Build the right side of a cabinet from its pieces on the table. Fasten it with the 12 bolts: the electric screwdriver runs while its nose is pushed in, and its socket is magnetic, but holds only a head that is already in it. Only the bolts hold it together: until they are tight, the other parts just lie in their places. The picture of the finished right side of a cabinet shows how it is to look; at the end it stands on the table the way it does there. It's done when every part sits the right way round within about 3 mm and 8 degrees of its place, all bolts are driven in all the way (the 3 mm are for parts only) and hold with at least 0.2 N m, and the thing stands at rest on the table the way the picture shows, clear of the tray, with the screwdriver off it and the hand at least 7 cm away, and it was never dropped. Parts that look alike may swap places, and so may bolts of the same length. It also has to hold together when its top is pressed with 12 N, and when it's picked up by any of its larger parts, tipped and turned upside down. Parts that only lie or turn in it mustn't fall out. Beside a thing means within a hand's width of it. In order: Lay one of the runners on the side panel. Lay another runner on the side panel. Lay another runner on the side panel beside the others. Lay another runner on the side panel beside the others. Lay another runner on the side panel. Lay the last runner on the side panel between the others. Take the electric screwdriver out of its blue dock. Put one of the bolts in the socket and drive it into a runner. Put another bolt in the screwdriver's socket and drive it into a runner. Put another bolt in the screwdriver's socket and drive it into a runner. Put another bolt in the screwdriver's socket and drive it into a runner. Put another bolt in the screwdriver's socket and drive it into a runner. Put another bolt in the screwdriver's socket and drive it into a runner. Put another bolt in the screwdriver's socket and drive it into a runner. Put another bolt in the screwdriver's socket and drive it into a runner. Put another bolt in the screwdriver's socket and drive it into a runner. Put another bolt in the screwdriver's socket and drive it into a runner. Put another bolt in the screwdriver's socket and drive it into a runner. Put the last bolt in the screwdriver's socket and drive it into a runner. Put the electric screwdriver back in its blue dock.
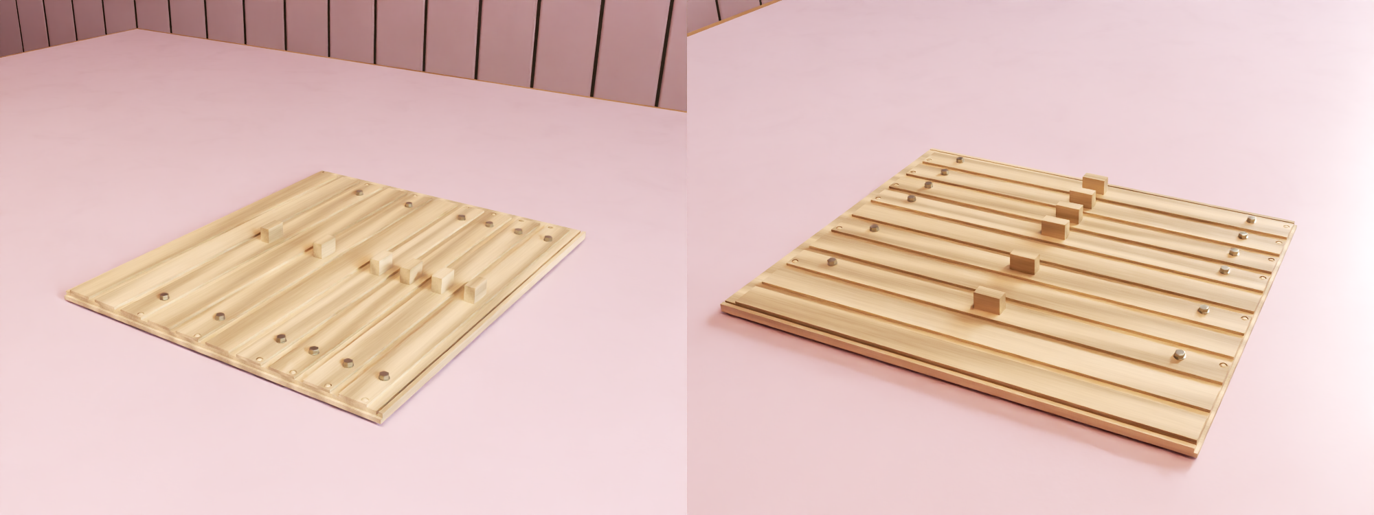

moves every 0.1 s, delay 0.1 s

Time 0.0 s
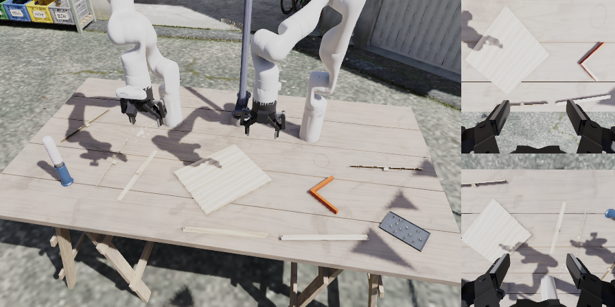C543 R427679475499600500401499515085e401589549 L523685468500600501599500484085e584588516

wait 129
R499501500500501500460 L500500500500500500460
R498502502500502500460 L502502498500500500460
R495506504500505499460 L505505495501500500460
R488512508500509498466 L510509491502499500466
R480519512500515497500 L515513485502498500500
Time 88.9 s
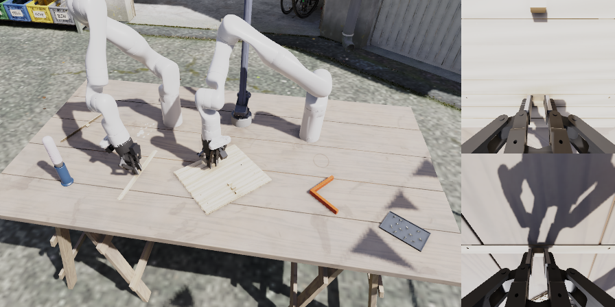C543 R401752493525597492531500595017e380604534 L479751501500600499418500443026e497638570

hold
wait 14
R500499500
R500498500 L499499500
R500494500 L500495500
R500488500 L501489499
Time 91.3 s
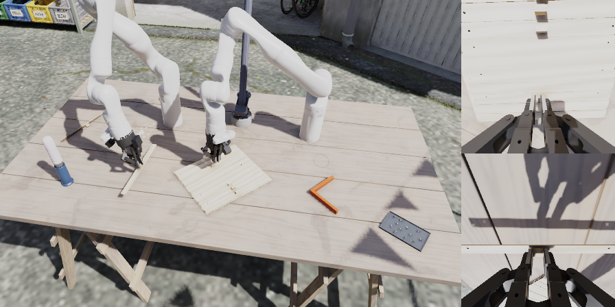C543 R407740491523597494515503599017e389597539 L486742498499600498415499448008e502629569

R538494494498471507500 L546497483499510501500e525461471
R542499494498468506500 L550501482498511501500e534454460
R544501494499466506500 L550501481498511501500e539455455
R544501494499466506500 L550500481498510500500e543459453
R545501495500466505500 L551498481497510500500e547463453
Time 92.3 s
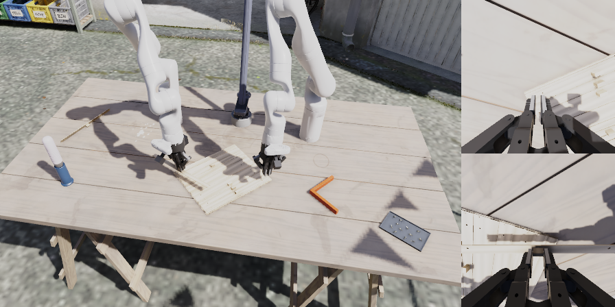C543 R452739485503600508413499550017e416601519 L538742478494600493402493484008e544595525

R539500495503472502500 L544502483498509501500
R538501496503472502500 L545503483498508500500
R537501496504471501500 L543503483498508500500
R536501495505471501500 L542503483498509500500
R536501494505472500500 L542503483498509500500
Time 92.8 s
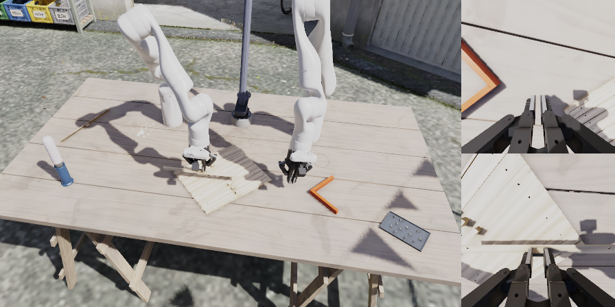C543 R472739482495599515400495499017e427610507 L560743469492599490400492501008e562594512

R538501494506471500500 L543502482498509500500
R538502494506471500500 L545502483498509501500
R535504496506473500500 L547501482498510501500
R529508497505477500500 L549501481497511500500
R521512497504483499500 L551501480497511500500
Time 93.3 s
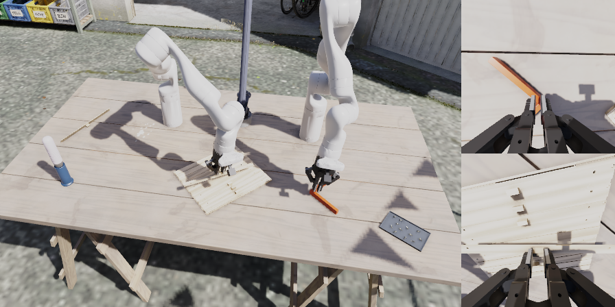C543 R490741480486597521413498451017e440625496 L584744459489599488402492520008e581595503

R514515498503489499500 L552502480497510500500
R506514499501495500500 L552501481497510500500
R503511500 L551501482497510500500
R500507500 L552502482497510500500
R499505500 L551502481497510500500
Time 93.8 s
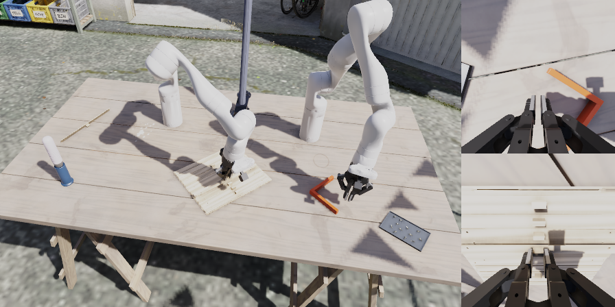C543 R494747480484596521418499442017e445631493 L612745449487598485408494538008e602599497

R500501499500500499500 L552501481497511500500e535513491
L552501480497511500500
L553502480497510500500
L550502480497510500500
L548501482496510500500
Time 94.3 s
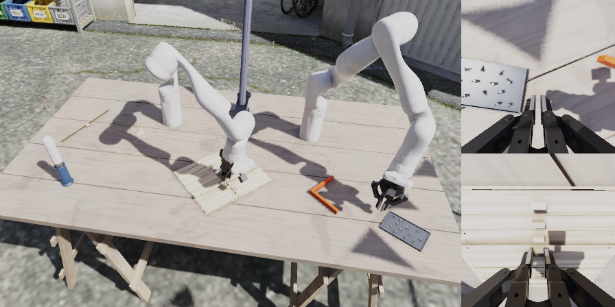C543 R494748480485597521418500442017e444631493 L639745439484597483417496556008e621607492

L543501484496509500500
L535502487497507499500
L524501490498505499500
L514501494499503500500
L508501498
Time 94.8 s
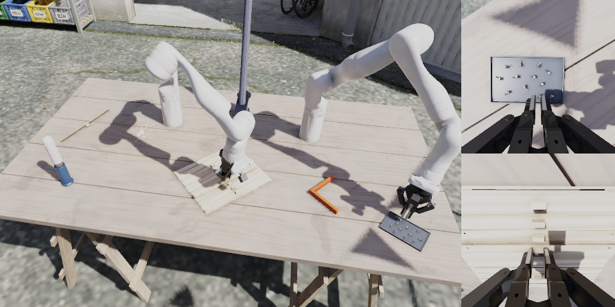C543 R494748479485597521418500442017e444631493 L655746433482596480424499565008e633613491

L502501499
hold
hold
hold
hold
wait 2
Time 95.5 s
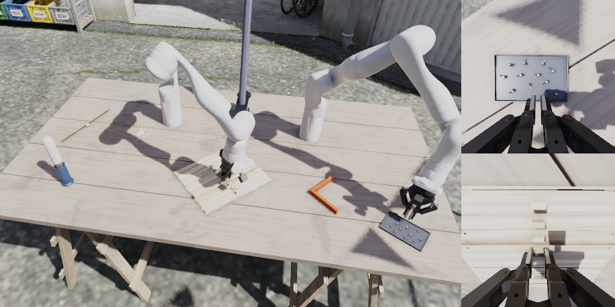C543 R494748479485597521418500442017e444631493 L656746433482596480424499566008e633614491

hold
R499501500
R499503501
R499505501
R499505501
R499504501
hold
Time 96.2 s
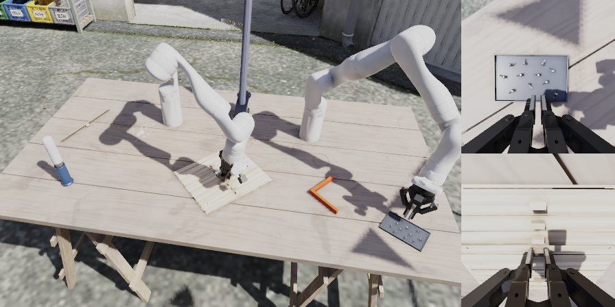C543 R494749480485597521418500442017e444632492 L656746433482596480424499566008e633614491

R499502500
hold
hold
R499501500500500501514
R499501500500500501510
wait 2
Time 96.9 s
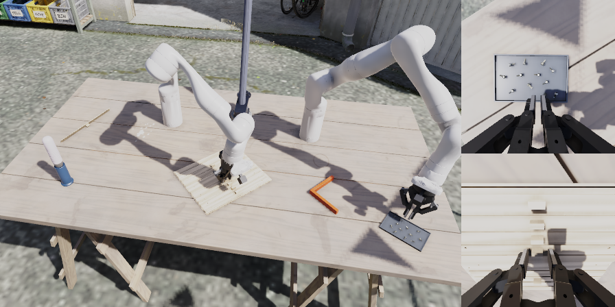C543 R494750480484596521418499442027e445632492 L656746433482596480424499566008e633614491

hold
hold
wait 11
R500499500
R500497500
R500493500
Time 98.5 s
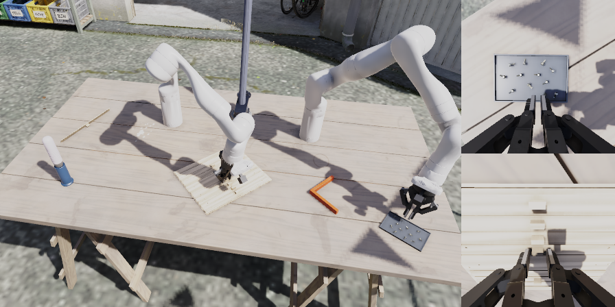C543 R494749480484596521418499442027e445632492 L656746433482596480424499566008e633614491

R499488500
R494483503499503500500
R488480506498506500507
R478482511497510500500e481471518
R469486516497514501500
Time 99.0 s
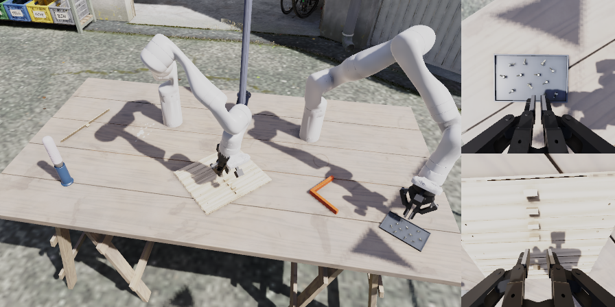C543 R489741482486597520414498449034e439623498 L656746433482596480424499566008e633614491

R459491521496518501500
R455495524495520501500
R452497525495521500500
R452498526496522500500
R452497527496522500500
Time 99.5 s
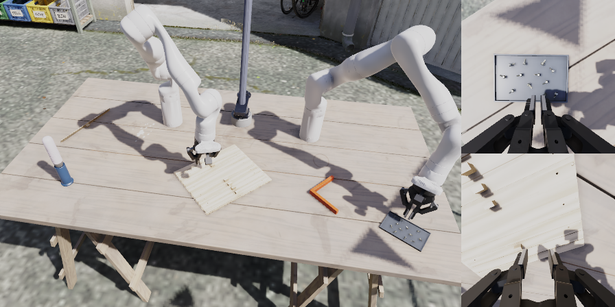C543 R465738495491598516402493484034e424605513 L656746433482596480424499566008e633614491

R453496528496522500500
R452495527496522500500
R453496527496522500500
R453498527496522499500
R454498527497522499500
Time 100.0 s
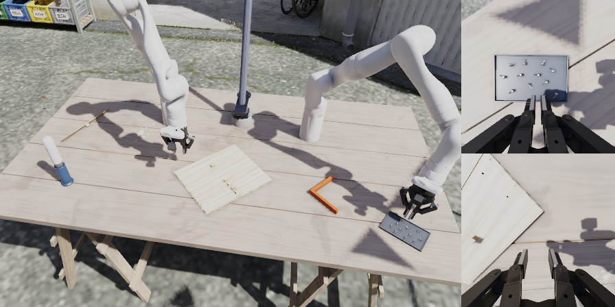C543 R440737509496599510403494524034e412593534 L656746433482596480424499566008e633614491

R453498526497522499500
R452498525497522499500
R453498526498523498500
R453498525498523498500e489491537
R452498525498522498500
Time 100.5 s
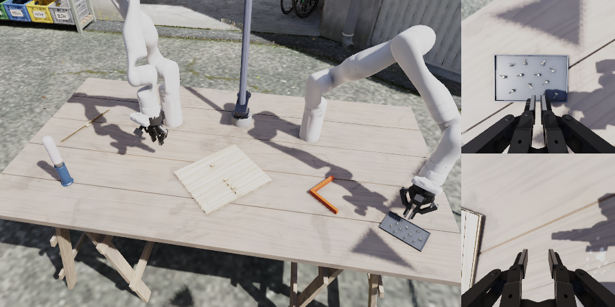C543 R415736523503600505421499562034e404586555 L656746433482596480424499566008e633614491

R452499525498522498500
R452499526499522498500
R451498527499522498500
R451497526499523498500
R452498526499523497500
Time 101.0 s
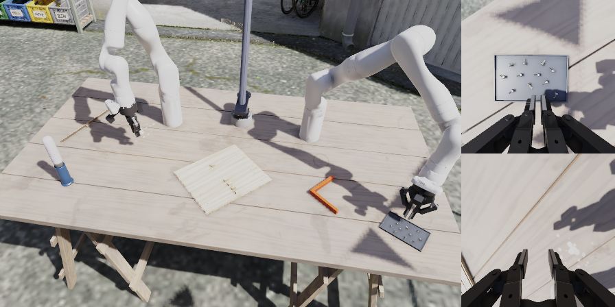C543 R389735536508600500452504588034e397585571 L656746433482596480424499566008e633614491

R452500527500522497500
R450500528500522497500
R451499527500522496500
R451498525500523496500
R451498526501523496500
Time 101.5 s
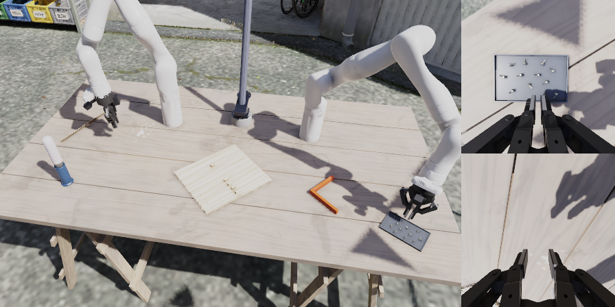C543 R364734551515599494492507599034e386589582 L656746433482596480424499566008e633614491

R451499527501522496500
R451499527502522495500
R451499525502522495500
R454499524502521495500
R458501523501519495500
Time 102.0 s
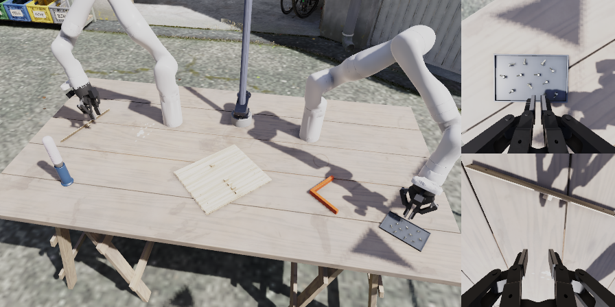C543 R338733565520597490532503595034e373596588 L656746433482596480424499566008e633614491

R466501518501516496500
R473501514501512497500
R483500507501507498500
R491500504501504499500
R496500500
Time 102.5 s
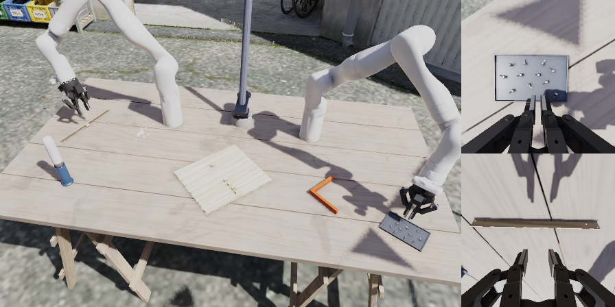C543 R326733572523596487550500586034e365602591 L656746433482596480424499566008e633614491

hold
hold
hold
hold
hold
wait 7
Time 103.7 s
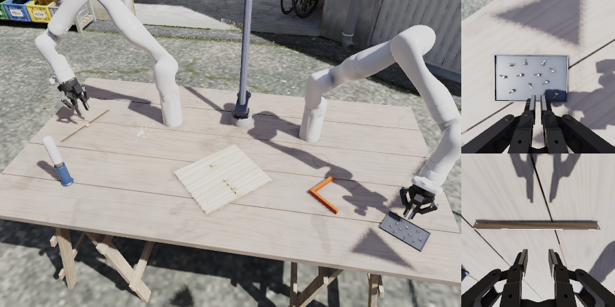C543 R326733572523597487550500586034e364602591 L656746433482596480424499566008e633614491

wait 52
R500500500500500500511
R501504499501500502500
R502510498503500505500e504496490
R503517496505500508500
R504523495506500510500
R505525494507500512500
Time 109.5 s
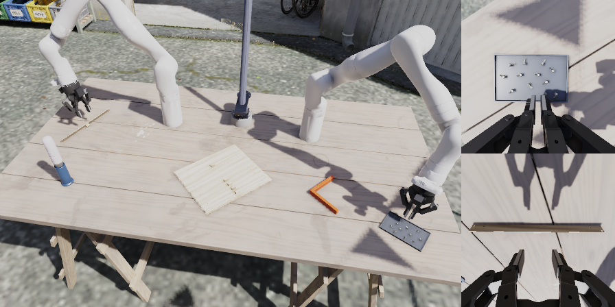C543 R326739570515599492550499586045e366600586 L656746433482596480424499566008e633614491

R505524494507500511500
R504521496505500509500
R502519498503500505500
R500514500501500503500
R497508501
